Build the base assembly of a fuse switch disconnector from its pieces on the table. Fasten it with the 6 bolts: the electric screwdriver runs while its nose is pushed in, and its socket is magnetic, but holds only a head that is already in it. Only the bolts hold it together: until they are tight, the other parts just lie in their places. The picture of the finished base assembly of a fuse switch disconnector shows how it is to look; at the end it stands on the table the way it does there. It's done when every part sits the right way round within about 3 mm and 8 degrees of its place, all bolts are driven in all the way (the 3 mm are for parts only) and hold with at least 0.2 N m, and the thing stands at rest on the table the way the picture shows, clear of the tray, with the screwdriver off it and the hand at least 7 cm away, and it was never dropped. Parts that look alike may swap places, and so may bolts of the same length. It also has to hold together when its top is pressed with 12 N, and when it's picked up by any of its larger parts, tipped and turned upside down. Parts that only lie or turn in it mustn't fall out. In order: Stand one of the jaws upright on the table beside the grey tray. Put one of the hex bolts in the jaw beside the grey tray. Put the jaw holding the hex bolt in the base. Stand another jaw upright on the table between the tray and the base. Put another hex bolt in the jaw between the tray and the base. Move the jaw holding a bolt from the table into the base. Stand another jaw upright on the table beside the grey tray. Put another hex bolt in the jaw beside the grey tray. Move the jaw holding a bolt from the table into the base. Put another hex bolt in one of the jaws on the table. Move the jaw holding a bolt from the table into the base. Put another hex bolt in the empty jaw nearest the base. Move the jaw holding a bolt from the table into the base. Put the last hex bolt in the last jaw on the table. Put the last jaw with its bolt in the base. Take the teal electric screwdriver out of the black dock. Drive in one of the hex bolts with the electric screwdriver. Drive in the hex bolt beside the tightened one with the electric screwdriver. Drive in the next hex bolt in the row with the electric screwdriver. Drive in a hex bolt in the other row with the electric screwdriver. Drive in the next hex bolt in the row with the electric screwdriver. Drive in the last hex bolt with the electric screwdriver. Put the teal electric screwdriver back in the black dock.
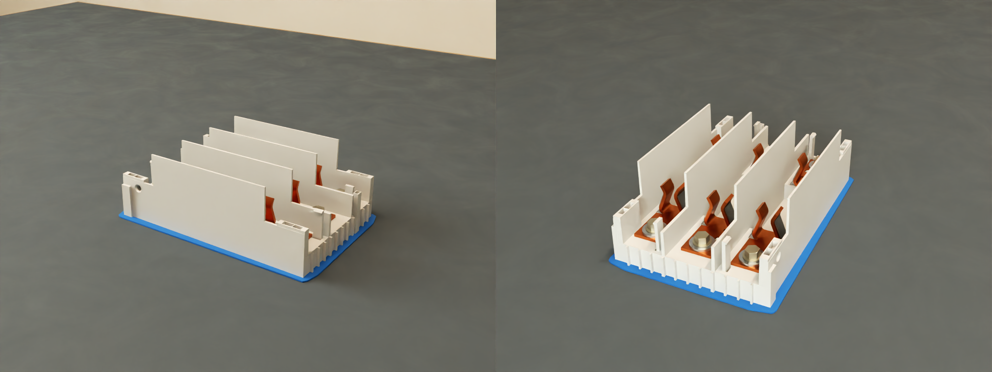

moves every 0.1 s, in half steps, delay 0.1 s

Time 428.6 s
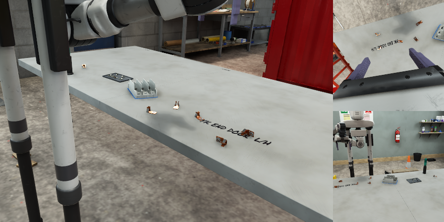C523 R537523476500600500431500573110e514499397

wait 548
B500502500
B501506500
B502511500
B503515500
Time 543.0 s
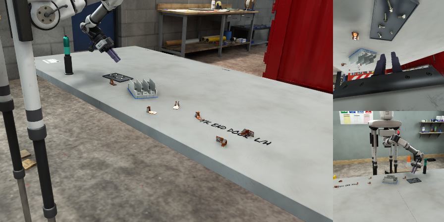C523 R441595633567573492511500599016e451502580

R513582519500482502500
R511564511500488500500
R508542506
R504522502
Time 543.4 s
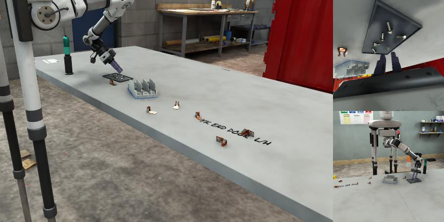C523 R443608635568574498502500600016e452511583

hold
hold
hold
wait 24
R502502500500498502500
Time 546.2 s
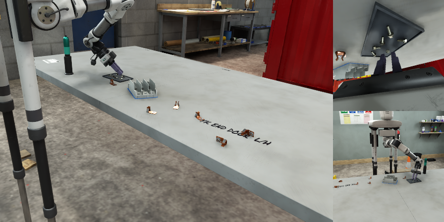C523 R443609635568574498503500600016e452511583

R504506500500496502500
R510512499502494502500
R512516497
R510514497500498500500
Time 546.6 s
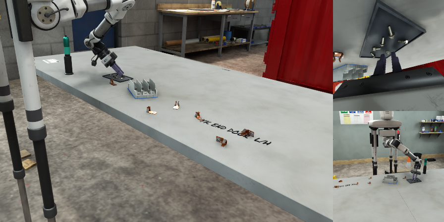C523 R445611635567574501500499600016e453512582

R506510500
hold
hold
R500498500500500500483
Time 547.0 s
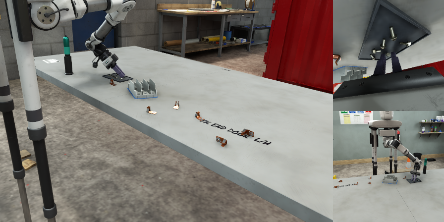C523 R446613635567574501499499600016e453513582

hold
R500500500
hold
hold
hold
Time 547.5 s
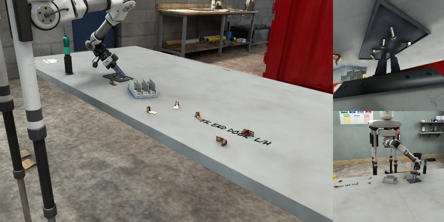C523 R446613635567574501499499600011e453512582

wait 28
R500496500
R502488500
R500474496500500506500
R497462488499500514500
